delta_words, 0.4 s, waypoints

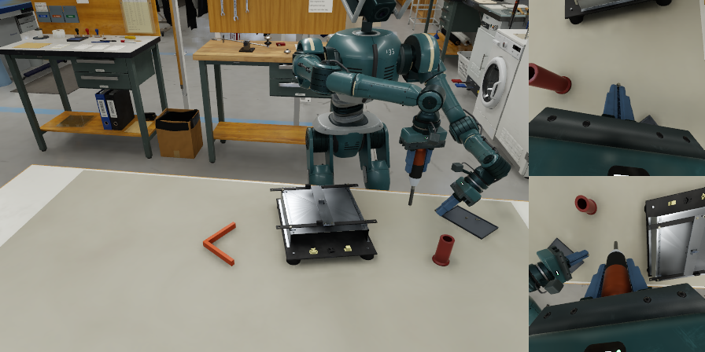R 429 569 943, 0 100 0, -99 0 -12, 34. L 554 752 974, -64 76 -5, 22 25 94, 2. Base. Camera 822, -1 53 85, 100 2 0

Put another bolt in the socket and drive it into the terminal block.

R left 1 up 2 away 1 tipaway 2 cw 1 close 34 L right 77 down 26 away 21 tipnear 3 cw 16 tipright 32 close 1 B500500500
